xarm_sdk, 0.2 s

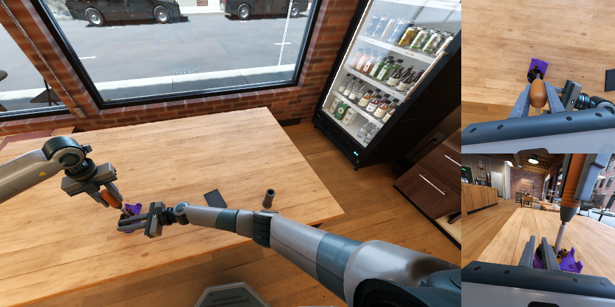R 452 393 76, 0 98 -18, 100 0 0, 17. L 498 387 197, 0 0 -100, 38 -92 0, 34. Base. Camera 134 -7 781, 68 -9 -72, -13 -99 0
right.set_servo_cartesian([452.4, 393.0, 76.4, 178.6, -79.7, 91.1])
right.set_gripper_position(114)
left.set_servo_cartesian([498.3, 387.3, 196.7, -179.8, -0.2, 22.4])
left.set_gripper_position(229)
base.move(0.0, 0.0, 0.0)

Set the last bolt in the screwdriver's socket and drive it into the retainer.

right.set_servo_cartesian([452.7, 393.1, 76.2, 178.7, -79.6, 91.1])
left.set_servo_cartesian([497.8, 387.2, 193.1, -180.0, -0.6, 22.3])
left.set_gripper_position(162)
